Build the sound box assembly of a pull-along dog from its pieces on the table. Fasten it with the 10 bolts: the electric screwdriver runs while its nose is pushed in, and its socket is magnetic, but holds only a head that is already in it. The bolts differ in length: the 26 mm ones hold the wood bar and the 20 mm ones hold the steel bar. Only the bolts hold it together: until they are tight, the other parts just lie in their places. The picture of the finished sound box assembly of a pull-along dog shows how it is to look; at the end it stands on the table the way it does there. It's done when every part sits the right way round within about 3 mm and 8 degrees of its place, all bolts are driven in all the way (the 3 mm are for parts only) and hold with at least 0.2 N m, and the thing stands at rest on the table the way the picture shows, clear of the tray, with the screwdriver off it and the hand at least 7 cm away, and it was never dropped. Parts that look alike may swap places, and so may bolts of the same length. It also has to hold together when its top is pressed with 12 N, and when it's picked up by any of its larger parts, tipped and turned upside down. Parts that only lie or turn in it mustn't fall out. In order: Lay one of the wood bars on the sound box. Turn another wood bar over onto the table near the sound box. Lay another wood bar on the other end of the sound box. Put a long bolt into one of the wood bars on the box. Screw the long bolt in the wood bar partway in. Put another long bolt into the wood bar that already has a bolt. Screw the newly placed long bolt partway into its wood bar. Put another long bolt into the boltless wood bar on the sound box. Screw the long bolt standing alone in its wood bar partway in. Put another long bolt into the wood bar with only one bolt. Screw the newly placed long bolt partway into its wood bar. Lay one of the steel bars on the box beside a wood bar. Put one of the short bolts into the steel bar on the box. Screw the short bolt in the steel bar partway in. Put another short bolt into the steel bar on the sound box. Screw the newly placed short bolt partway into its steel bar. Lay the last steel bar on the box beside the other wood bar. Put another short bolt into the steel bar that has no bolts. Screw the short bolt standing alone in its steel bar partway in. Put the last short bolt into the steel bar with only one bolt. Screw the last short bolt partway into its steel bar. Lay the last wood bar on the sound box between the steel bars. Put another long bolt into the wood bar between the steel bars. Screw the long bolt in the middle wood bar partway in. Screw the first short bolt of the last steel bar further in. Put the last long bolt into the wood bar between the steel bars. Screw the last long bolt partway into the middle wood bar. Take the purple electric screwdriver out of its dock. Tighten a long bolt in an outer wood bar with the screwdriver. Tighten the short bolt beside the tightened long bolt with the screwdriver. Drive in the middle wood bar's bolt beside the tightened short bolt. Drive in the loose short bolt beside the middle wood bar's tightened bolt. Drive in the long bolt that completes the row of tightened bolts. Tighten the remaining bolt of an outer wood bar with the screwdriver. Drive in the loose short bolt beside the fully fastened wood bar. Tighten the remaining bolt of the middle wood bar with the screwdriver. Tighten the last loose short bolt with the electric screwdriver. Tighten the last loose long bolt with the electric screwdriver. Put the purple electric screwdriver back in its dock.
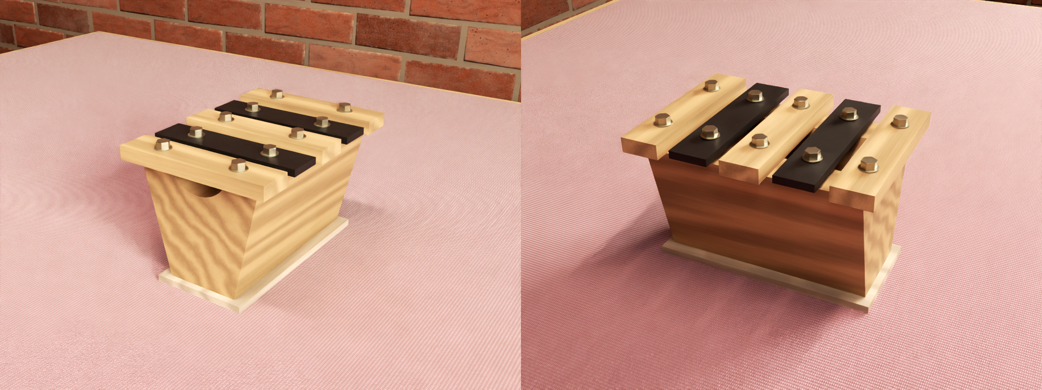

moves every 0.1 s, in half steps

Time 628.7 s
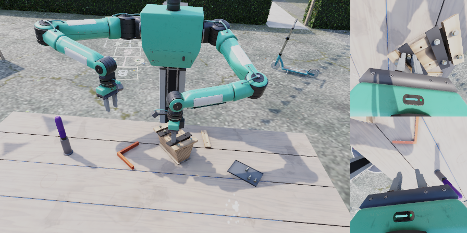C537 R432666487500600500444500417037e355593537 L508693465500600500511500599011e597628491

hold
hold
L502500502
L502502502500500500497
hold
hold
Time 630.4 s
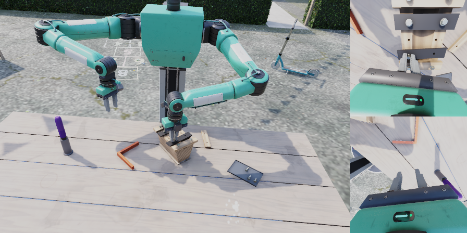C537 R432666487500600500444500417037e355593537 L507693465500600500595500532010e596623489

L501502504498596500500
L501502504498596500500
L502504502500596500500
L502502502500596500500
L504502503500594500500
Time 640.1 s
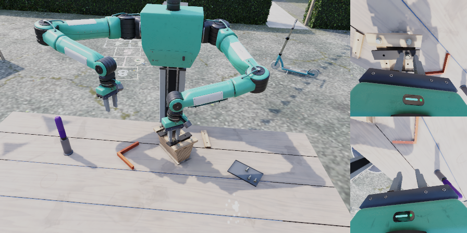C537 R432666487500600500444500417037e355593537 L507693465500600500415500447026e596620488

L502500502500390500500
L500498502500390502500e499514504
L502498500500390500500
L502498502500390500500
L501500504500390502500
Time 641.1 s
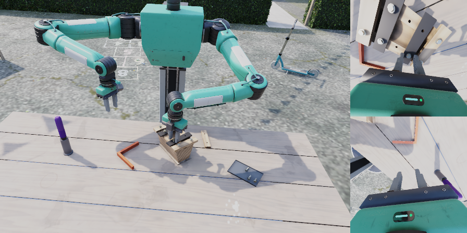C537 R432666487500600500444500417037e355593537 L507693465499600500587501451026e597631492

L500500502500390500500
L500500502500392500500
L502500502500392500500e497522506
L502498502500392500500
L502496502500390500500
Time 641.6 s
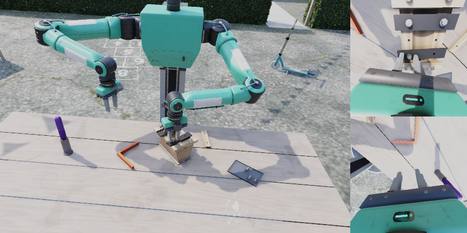C537 R432666487500600500444500417037e355593537 L507693465500600500587500549026e596638494

L502496502500390502500
L504498501500390500500
L504500501500390500500
L502500500500416500500
L502498502500460500500
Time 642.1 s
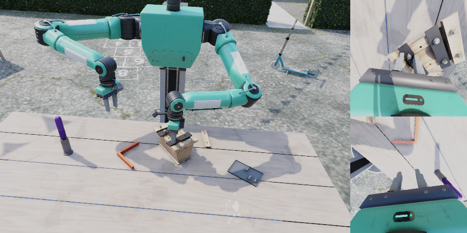C537 R432666487500600500444500417037e355593537 L507693465500600500509500600026e595645497

L502498502500490500500
hold
hold
hold
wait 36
L502498502500500500491
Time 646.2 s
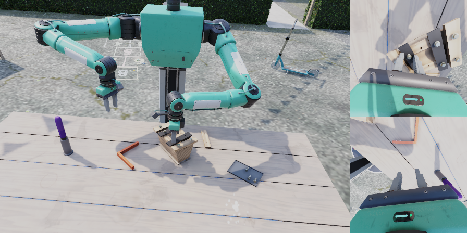C537 R432666487500600500444500417037e355593537 L507693465500600500504500600026e595646498

hold
L502500502500500500487
hold
hold
hold
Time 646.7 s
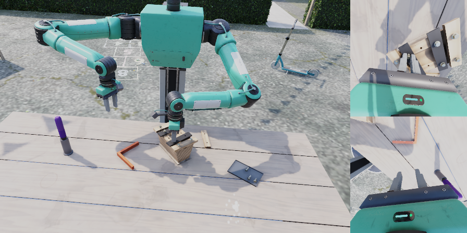C537 R432666487500600500444500417037e355593537 L507693465500600500504500600010e594646498

L502502502500500500497
hold
hold
hold
hold
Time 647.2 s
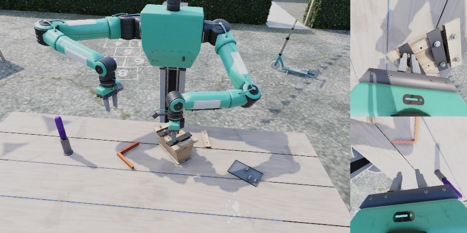C537 R432666487500600500444500417037e355593537 L507693465500600500504500600010e594646498

hold
L502502502500502500500
L500502502500532500500
L500502502500570500500
L502502502500590500500
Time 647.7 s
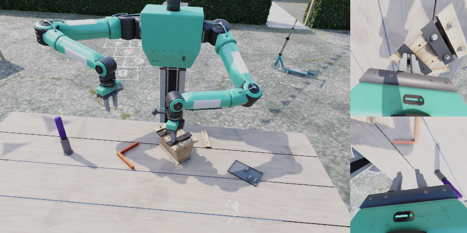C537 R432666487500600500444500417037e355593537 L507693465500600500537500593010e595644497

L502502502500596500500
L502502502500598500500
L502502502500596500500
L502502502500594500500
L504502503500596500500
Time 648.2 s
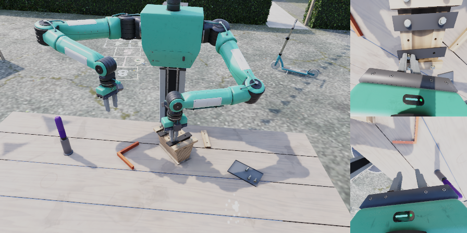C537 R432666487500600500444500417037e355593537 L507693465500600500596500529010e596637494

L504502503500596500500
L502502502500594500500
L502502502500594500500
L501502504500596500500
L502502502500598500500
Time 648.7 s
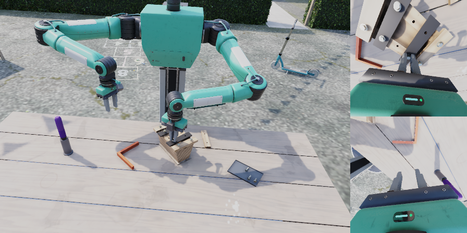C537 R432666487500600500444500417037e355593537 L507693465500600500582500443010e596631492

L502502502500596500500
L504502503500594500500
L504500503500596500500
L503500505500596498500
L504502503500594498500
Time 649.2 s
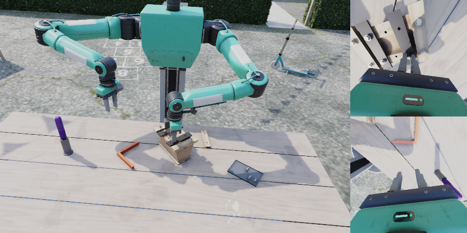C537 R432666487500600500444500417037e355593537 L507694465500600500507500400010e596626490

L504502503500596500500
L504502503500596500500
L504502503500594498500
L504502501500594498500
L502502500500596500500
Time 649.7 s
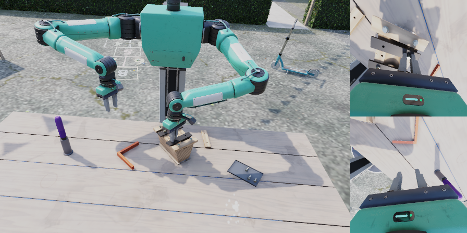C537 R432666487500600500444500417037e355593537 L507694466500600500426500433010e596622488

L502502500498596500500
L502502500498594500500
L502502500500594500500
L502502500500596500500
L502502500498596500500
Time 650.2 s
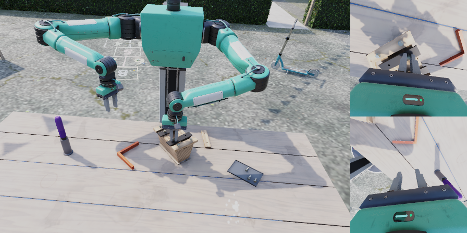C537 R432666487500600500444500417037e355593537 L507694466500600500401500515010e596618487

L500502500498596500500
L500502500498596500500
L500502500500596500500
L500500500500594500500
L500500500498568500500
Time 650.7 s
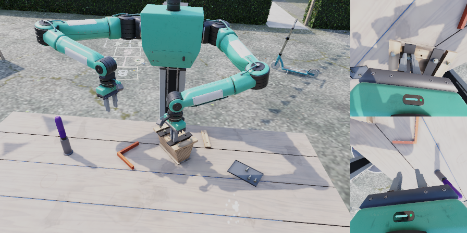C537 R432666487500600500444500417037e355593537 L508694466501600500448500585010e595614486

L500500500498532502500
hold
hold
hold
Le499520504
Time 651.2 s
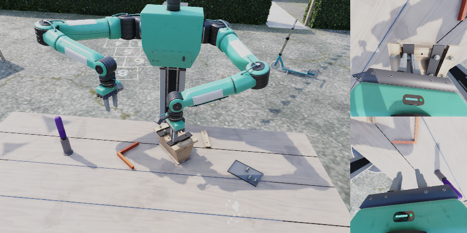C537 R432665487500600500444500417037e355593537 L508694465500600500455500589010e595614486

L498496502
L500494502
L500496502
L502498500500500500500
hold
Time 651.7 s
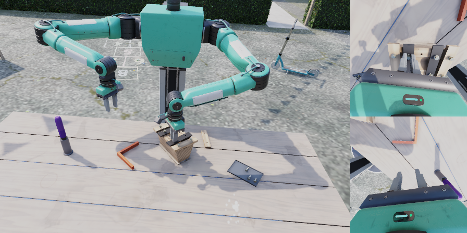C537 R432666487500600500444500417037e355593537 L507693465500600500455500589010e595615487

hold
L502498502
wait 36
L502498502500500500512
hold
hold
hold
hold
hold
hold
hold
hold
hold
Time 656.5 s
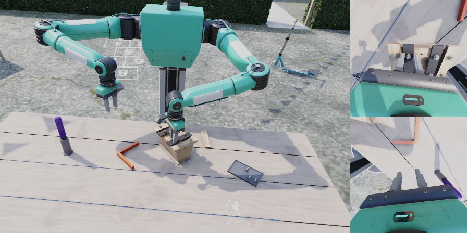C537 R432666487500600500444500417037e355593537 L507693465500600500455500589022e595615487

L502498502500500500504
hold
L502500500500478502500
L502500500500436502500
L502500502500404500500
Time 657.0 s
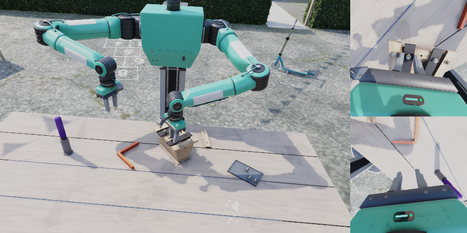C537 R432666487500600500444500417037e355593537 L507693465500600500436500577026e596616487

L500498500500392500500
L500498500500390500500
L502498502500388500500
L503498505500388500500
L502498502498390502500
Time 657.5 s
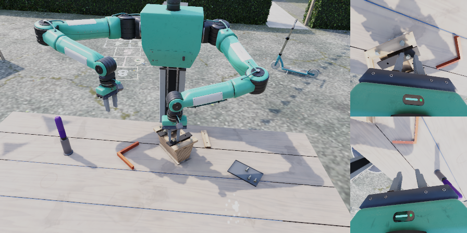C537 R432666487500600500444500417037e355593537 L507693465501600500401501485026e596621488

L502498502498390502500
L502496502500388502500
L502498502500390500500
L502498500500390500500
L500498502500390502500
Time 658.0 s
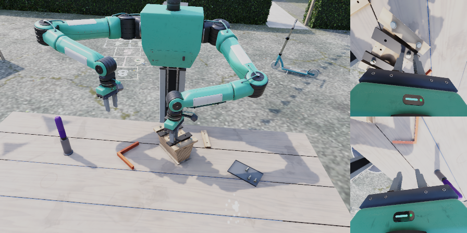C537 R432666487500600500444500417037e355593537 L507693465501600500462500407026e596627490

L502500502500390502500
L502500502500392500500
L504500503500390500500
L502498502500390500500
L502498502500388500500
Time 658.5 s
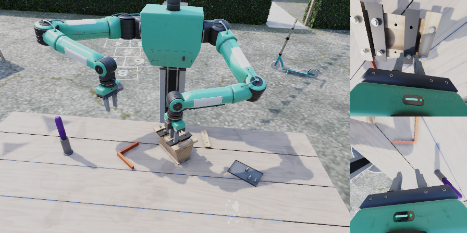C537 R432666487500600500444500417037e355593537 L507693465500600501561500421026e596634493

L500498502498390500500
L500498502498390500500
L502498502500390502500
L502498502500390502500
L502500502500388500500
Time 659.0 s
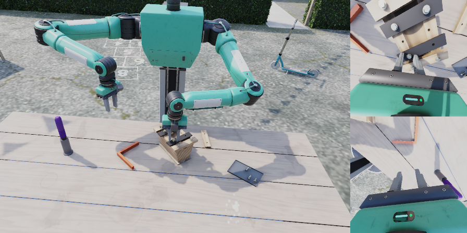C537 R432666487500600500444500417037e355593537 L507693465500600500599500511026e595642496

L502500502500390500500
L502498500500390500500
L502498500500390500500e490526510
L502500502500390500500
L502500502500390500500
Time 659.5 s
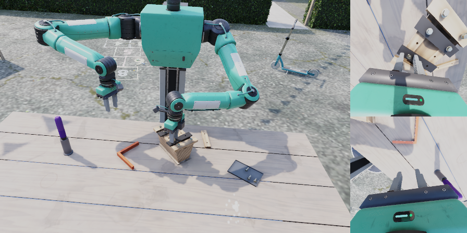C537 R432666487500600500444500417037e355593537 L507693465500600500540500592026e593650500

L502500502500410500500
L502498500500454500500
hold
hold
hold
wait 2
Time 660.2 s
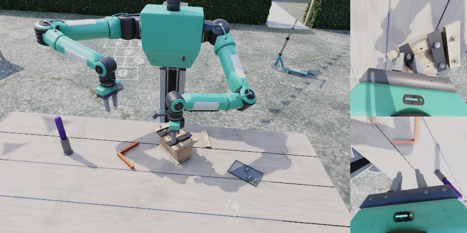C537 R432666487500600500444500417037e355593537 L507693465500600500501500600026e592653502

hold
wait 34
L502500502498500500491
L504500503
L506500503500500500490
hold
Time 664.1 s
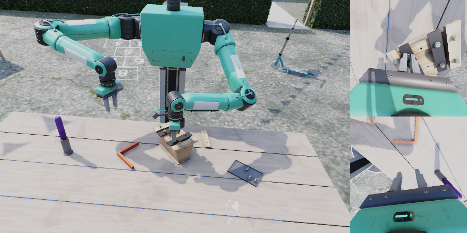C537 R432666487500600500444500417037e355593537 L508693465500600500501500600009e592653502

hold
L502500500
L502502500
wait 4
L502502502
L500502502500506500500
